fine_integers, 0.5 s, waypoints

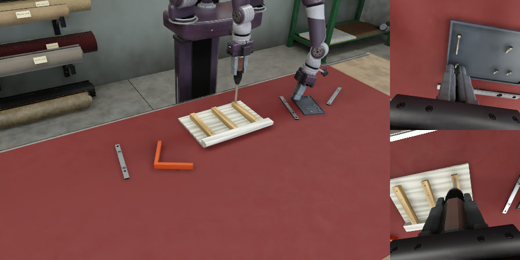R 384 -104 944, 1 1 -100, 1 100 1, 33. L 448 186 779, -10 -24 -97, 93 -37 0, 8. Base. Camera 1404 -870 1543, -71 40 -58, 48 88 1
38445,-10442,94377,130,31347,94,3338,44823,18567,77927,24612,16752,-3290,773,0,0,0

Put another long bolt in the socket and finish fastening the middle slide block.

38328,-10539,93953,125,31383,8,19,44809,18657,77955,24615,16755,-3290,343,-7,0,2
